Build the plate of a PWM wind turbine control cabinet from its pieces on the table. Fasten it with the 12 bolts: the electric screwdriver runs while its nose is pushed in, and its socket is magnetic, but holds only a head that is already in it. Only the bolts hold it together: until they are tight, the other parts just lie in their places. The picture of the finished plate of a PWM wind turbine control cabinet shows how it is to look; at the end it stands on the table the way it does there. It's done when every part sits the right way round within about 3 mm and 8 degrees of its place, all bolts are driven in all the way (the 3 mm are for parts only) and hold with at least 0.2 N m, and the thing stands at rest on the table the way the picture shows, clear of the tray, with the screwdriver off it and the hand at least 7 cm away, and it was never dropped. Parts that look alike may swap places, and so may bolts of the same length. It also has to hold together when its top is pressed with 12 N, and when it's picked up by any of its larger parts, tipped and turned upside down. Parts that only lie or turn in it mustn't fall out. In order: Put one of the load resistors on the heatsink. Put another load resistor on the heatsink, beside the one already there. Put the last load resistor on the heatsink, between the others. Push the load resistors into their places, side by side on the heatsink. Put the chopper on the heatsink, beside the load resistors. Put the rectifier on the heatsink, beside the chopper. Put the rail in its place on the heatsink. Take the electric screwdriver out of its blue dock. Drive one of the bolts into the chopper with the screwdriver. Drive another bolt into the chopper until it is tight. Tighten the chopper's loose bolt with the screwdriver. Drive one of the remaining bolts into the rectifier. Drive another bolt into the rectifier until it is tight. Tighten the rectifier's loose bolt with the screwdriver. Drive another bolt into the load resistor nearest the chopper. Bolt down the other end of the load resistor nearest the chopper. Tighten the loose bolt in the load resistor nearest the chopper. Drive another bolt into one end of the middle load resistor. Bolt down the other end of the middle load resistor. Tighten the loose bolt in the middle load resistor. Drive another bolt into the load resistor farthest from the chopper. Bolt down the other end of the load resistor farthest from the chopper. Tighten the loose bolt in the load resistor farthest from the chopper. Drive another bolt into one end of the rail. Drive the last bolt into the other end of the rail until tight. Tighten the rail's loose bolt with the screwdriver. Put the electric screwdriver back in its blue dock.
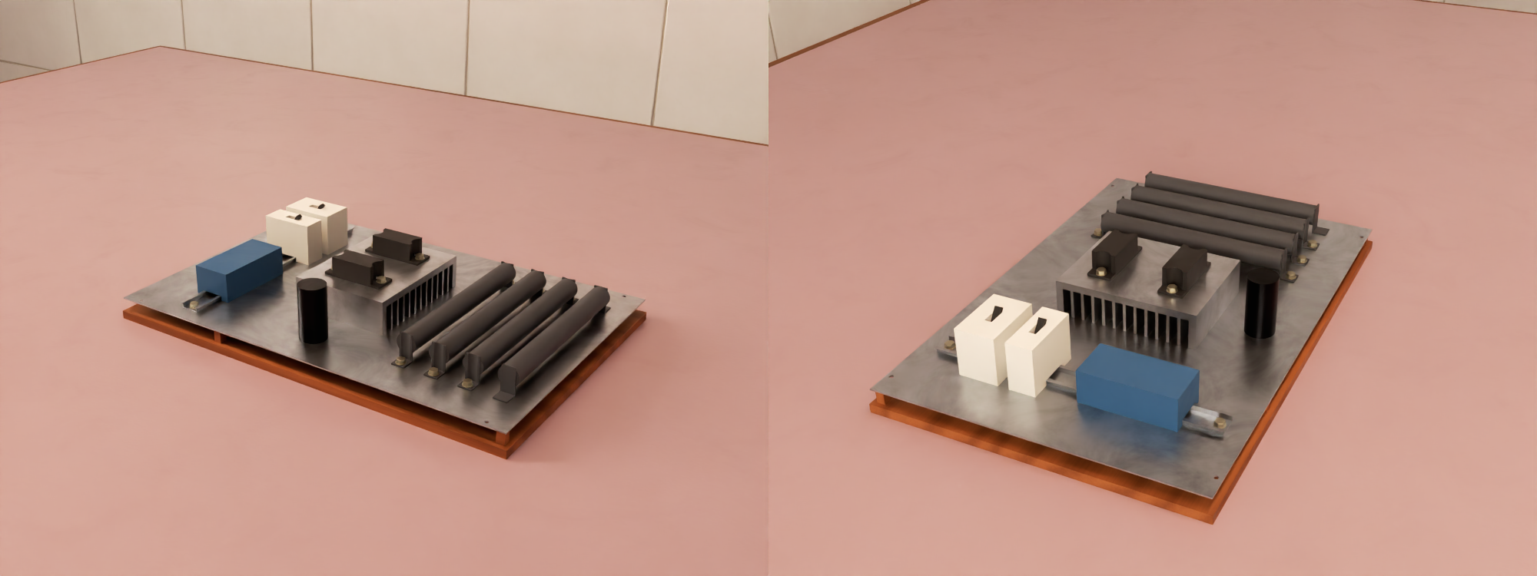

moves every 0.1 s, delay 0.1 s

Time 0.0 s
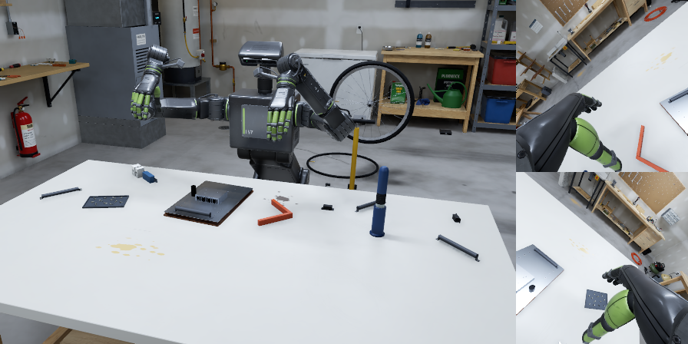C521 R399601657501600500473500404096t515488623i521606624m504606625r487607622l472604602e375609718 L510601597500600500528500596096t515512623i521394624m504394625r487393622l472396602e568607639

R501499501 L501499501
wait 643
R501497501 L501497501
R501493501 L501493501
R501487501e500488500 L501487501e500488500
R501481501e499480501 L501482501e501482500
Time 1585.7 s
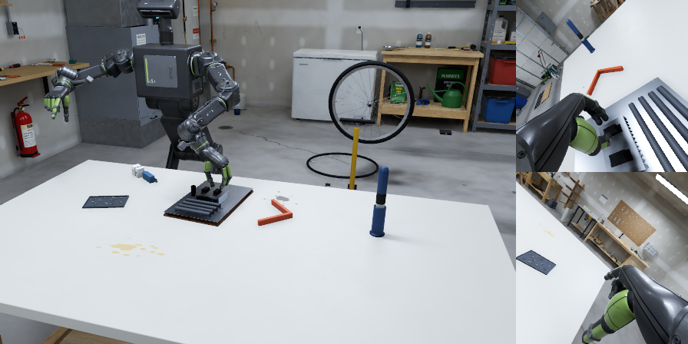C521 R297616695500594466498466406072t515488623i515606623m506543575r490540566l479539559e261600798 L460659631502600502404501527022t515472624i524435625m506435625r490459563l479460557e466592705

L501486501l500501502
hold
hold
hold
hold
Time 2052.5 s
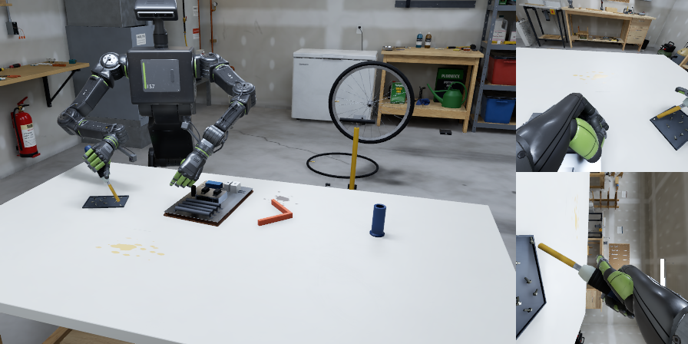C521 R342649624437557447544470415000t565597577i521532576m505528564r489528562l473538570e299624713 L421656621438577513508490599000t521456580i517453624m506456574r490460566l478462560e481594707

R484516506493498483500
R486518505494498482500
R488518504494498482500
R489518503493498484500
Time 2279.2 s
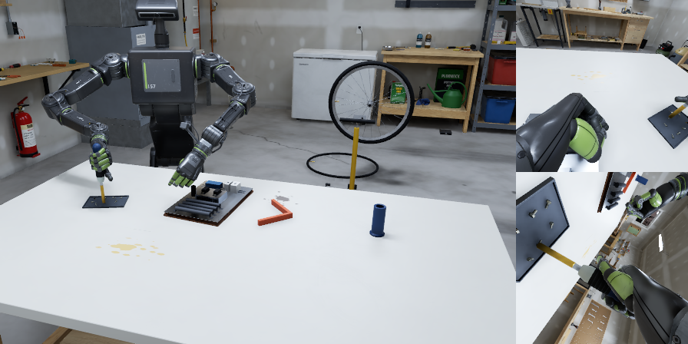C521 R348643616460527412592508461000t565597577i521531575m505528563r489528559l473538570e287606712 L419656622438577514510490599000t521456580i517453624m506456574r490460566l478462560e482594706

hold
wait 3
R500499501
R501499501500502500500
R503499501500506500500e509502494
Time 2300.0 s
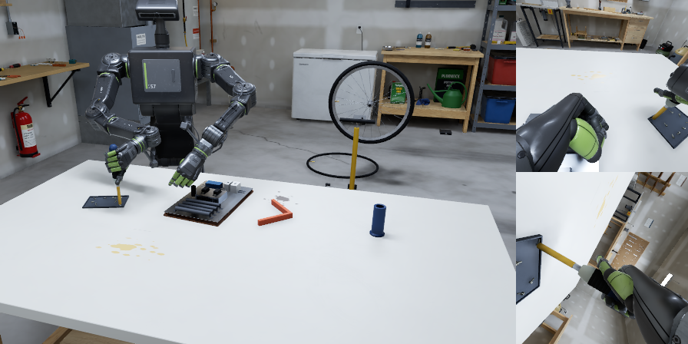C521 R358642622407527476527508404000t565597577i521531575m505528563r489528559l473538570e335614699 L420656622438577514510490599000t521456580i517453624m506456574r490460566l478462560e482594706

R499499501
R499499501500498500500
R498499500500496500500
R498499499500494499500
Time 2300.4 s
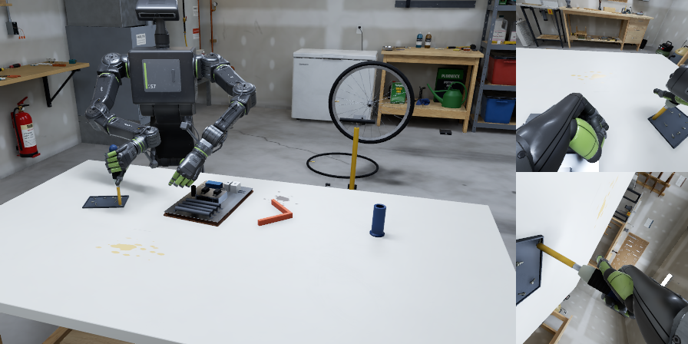C521 R358642622407527475528508404000t565597577i521531575m505528563r489528559l473538570e334615699 L420656622438577514510490599000t521456580i517453624m506456574r490460566l478462560e482594706

R498499499500491499500
R498499499500490500500
R499498499500491500500e485497500
R500499500500493500500
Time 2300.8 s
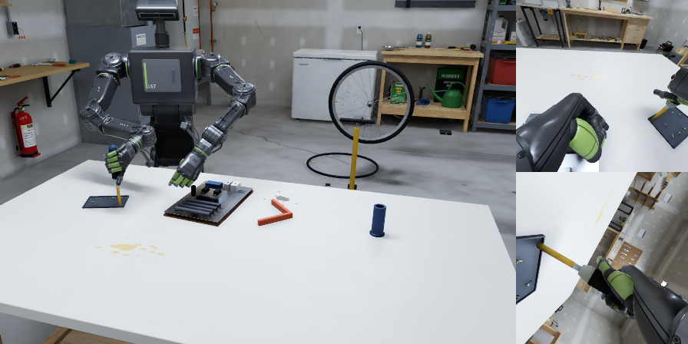C521 R357643620411527464539508408000t565597577i521531575m505528563r489528559l473538570e328615700 L419656622438577514510490599000t521456580i517453624m506456574r490460566l478462560e482594706

hold
hold
hold
hold
hold
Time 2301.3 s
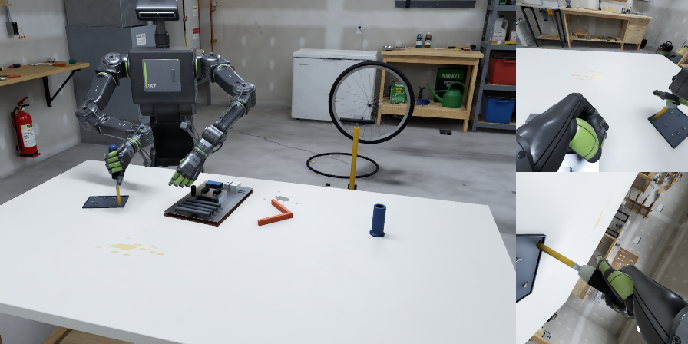C521 R358643620413527459545508411000t565597577i521531575m505528563r489528559l473538570e325615700 L420656622438577514510490599000t521456580i517453624m506456574r490460566l478462560e482594706

hold
hold
hold
hold
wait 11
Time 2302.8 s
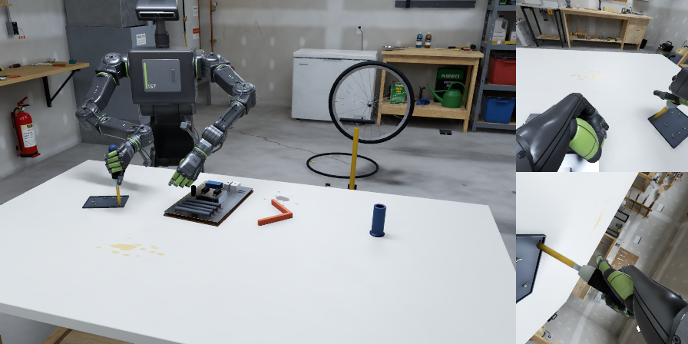C521 R358643620413527459545508411000t565597577i521531575m505528563r489528559l473538570e325615699 L419656622438577514510490599000t521456580i517453624m506456574r490460566l478462560e482594706

hold
hold
hold
hold
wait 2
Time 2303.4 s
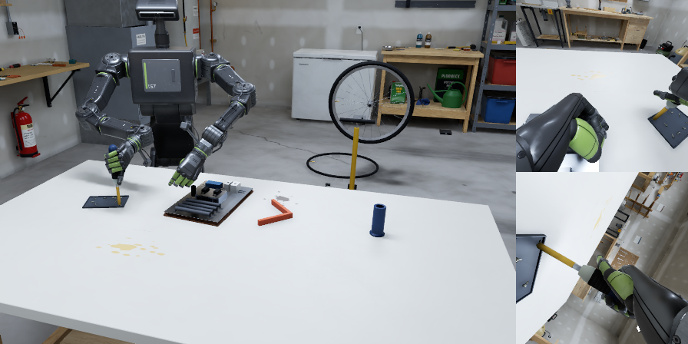C521 R358643620413527459545508411000t565597577i521531575m505528563r489528559l473538570e325615699 L419656622438577514510490599000t521456580i517453624m506456574r490460566l478462560e482594706

hold
hold
hold
hold
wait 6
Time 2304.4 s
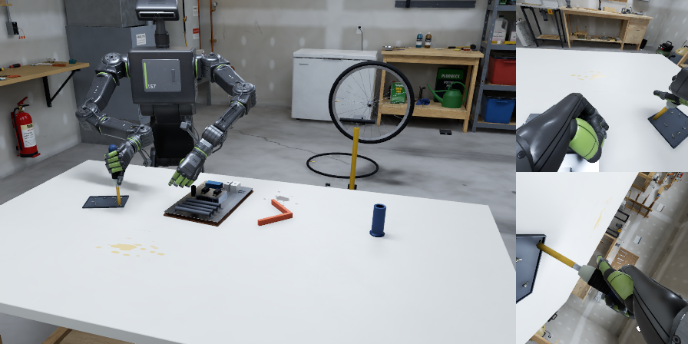C521 R358643620413527459545508411000t565597577i521531575m505528563r489528559l473538570e325615699 L419656622438577514510490599000t521456580i517453624m506456574r490460566l478462560e482594706

hold
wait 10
R500498500500497500500
R502497499500494500500
R502497498500494500500
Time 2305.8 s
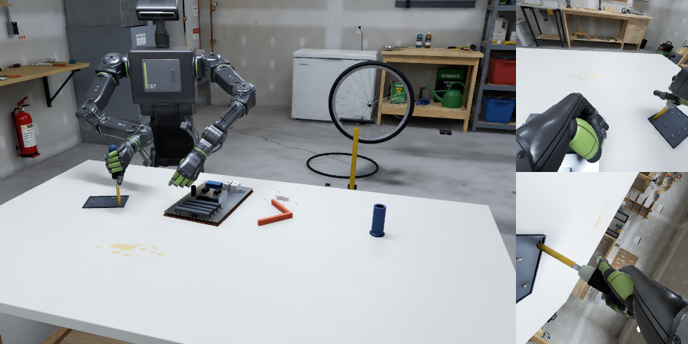C521 R358643620414527457546508412000t565597577i521531575m505528563r489528559l473538570e324615700 L420656622438577514510490599000t521456580i517453624m506456574r490460566l478462560e482594706

R502497498
R500497498
R500497499
R500497500
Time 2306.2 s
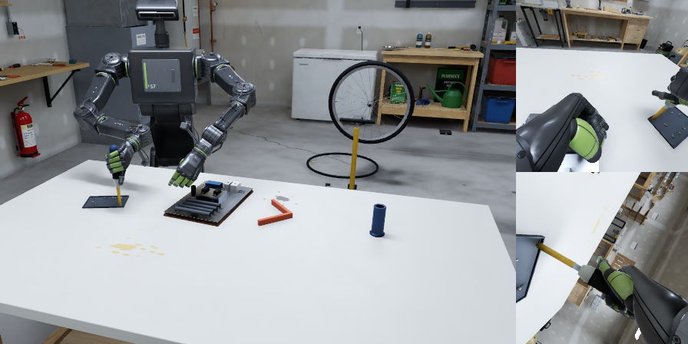C521 R359642618416527453551508414000t565597577i521531575m505528563r489528559l473538570e323614700 L419656622438577514510490599000t521456580i517453624m506456574r490460566l478462560e482594706

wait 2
R499498501
hold
R499497502500500499500
R499496502
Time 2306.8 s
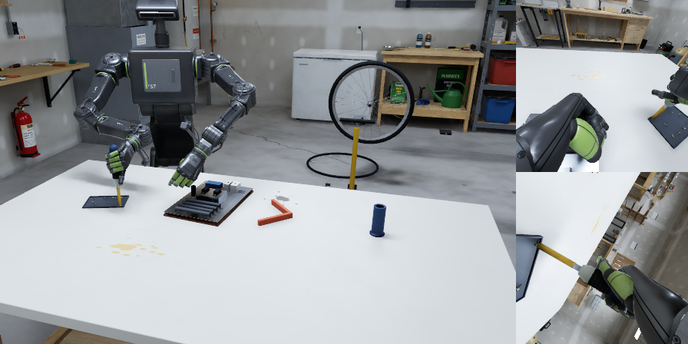C521 R359642618416527453551508414000t565597577i521531575m505528563r489528559l473538570e323614699 L419656622438577514510490599000t521456580i517453624m506456574r490460566l478462560e482594706

R500496503
R500494502
R499493501
R499492501
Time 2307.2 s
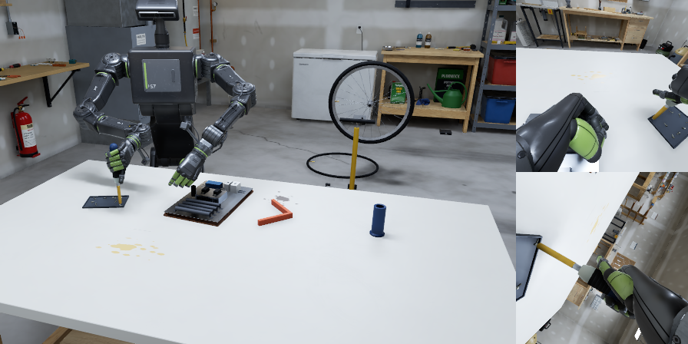C521 R359641618416527453551508414000t565597577i521531575m505528563r489528559l473538570e323614699 L419656622438577514510490599000t521456580i517453624m506456574r490460566l478462560e482594706

R500491502
R500493501
R499496501
hold
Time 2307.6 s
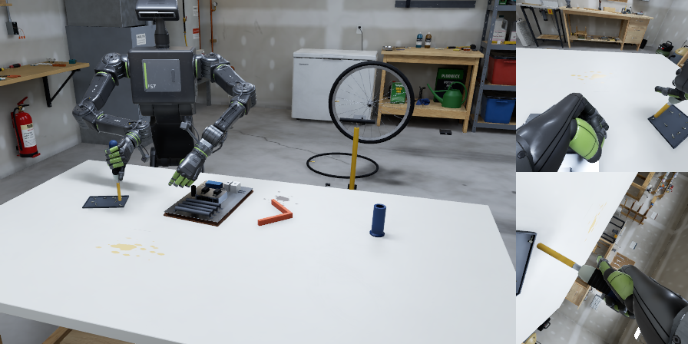C521 R359638618416527453551508414000t565597577i521531575m505528563r489528559l473538570e322613699 L419656622438577514510490599000t521456580i517453624m506456574r490460566l478462560e482594706

hold
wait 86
R499499502
R498502502500503499500
R498506503501506499500
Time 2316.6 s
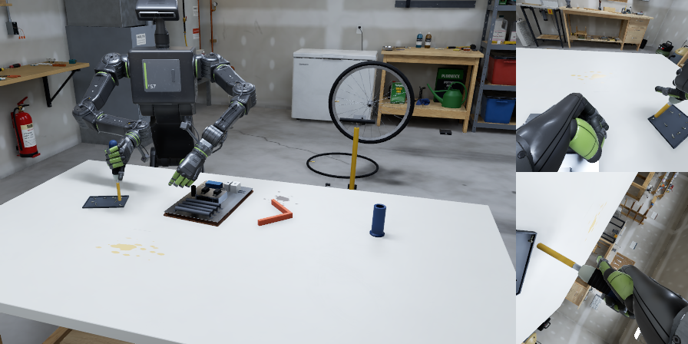C521 R359638619416527453551508414000t565597577i521531575m505528563r489528559l473538570e322613699 L419656622438577514510490599000t521456580i517453624m506456574r490460566l478462560e482594706

R498507503501506500500
R498506503500505500500
R499503502
R500502501
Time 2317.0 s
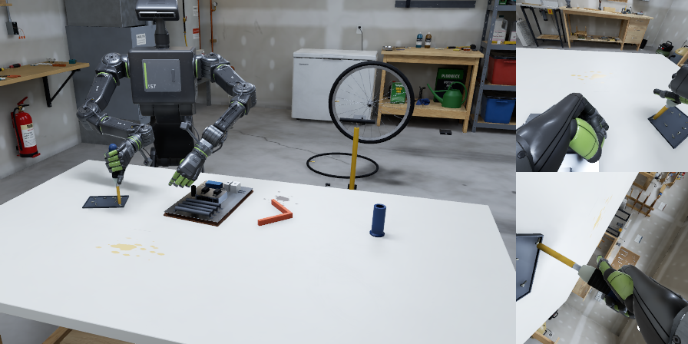C521 R358642620412527460543508410000t565597577i521531575m505528563r489528559l473538570e326614699 L420656622438577514510490599000t521456580i517453624m506456574r490460566l478462560e482594706

R499501501
R499501501
hold
hold
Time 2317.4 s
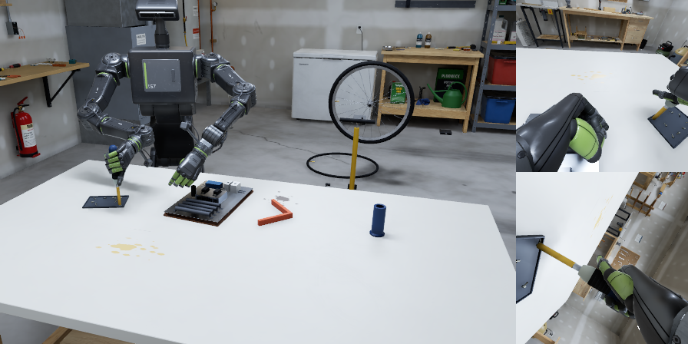C521 R358643619412527460543508410000t565597577i521531575m505528563r489528559l473538570e327615699 L419656622438577514510490599000t521456580i517453624m506456574r490460566l478462560e482594706

R498500501500499499500
R497500501500498499500
hold
hold
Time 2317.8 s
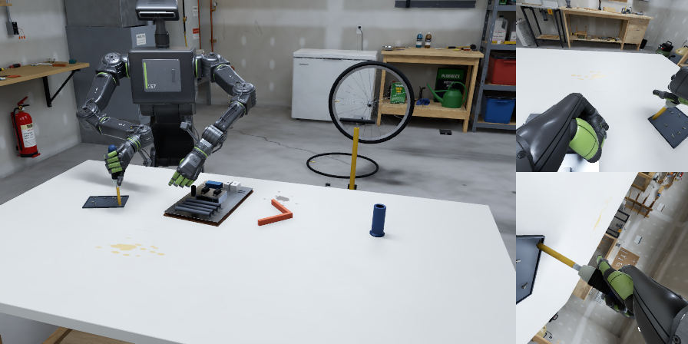C521 R358643619413528459545508411000t564597577i521531575m505528563r489528559l473538570e325615700 L419656622438577514510490599000t521456580i517453624m506456574r490460566l478462560e481594706

hold
hold
hold
hold
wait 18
